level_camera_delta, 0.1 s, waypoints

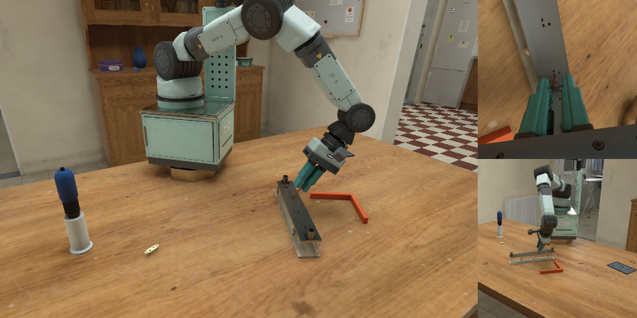R 177 379 708, -53 85 -5, -85 -53 -5, 15. Camera 472, 1 40 92, 100 -2 0

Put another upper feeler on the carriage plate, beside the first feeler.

R494498500501500485486
